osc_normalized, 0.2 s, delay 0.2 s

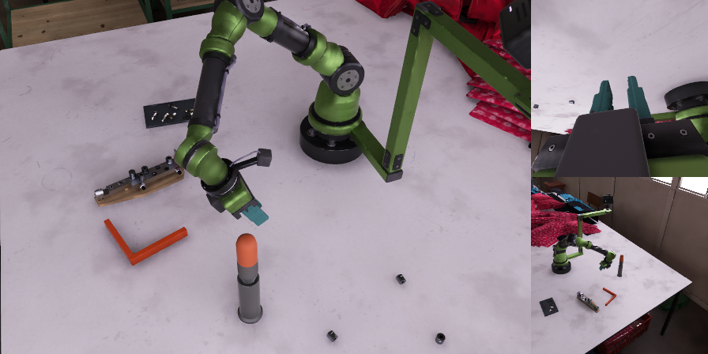R 294 241 101, -48 -2 -88, 5 -100 -1, 24. Camera 510 875 858, -25 -67 -70, -93 35 -1

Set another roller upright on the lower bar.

[-0.116, 0.223, -0.015, 0.071, -0.150, 0.323, 0.48]
